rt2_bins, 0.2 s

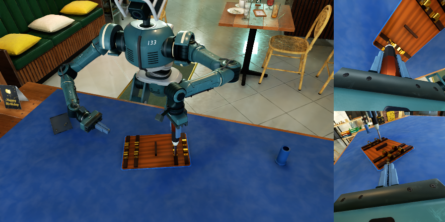R 488 -56 822, 16 95 -27, 99 -17 0, 2. L 496 298 922, 0 -1 -100, -68 -73 0, 31. Base. Camera 1201 519 1663, -72 -26 -64, -32 95 -3

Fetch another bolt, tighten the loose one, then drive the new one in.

0 128 128 128 128 128 128 255 126 131 130 128 128 128 255 128 128 128
